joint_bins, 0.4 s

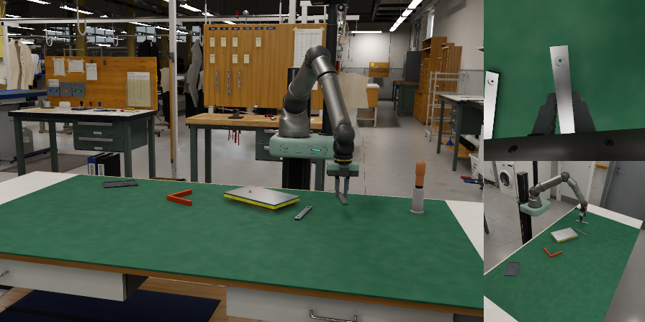R joints -22 53 7 93 -9 34 22, 540 248 68, 0 1 -100, -18 98 1, 19. Torso joints 576. Base. Camera 2297 287 532, -95 -23 -20, -24 97 1

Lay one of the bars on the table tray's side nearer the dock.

145 109 118 153 143 121 145 27 128 128 128 128
